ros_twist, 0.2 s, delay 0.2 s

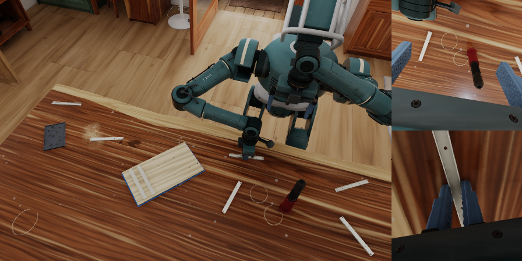R 323 -111 13, 1 -1 -100, 98 19 0, 14. L 353 -15 382, 0 0 -100, 0 100 0, 110. Base. Camera 1022 -104 1072, -57 -20 -80, -32 95 -1

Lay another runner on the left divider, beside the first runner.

right_twist: {linear: {x: 0.004, y: -0.006, z: 0.072}, angular: {x: 0.00, y: 0.00, z: 0.00}}
right_gripper: {position: 0.007}
left_twist: {linear: {x: 0.023, y: 0.051, z: -0.054}, angular: {x: 0.00, y: 0.00, z: 0.04}}
left_gripper: {position: 0.104}
cmd_vel: {linear: {x: 0.000, y: 0.000}, angular: {z: 0.00}}
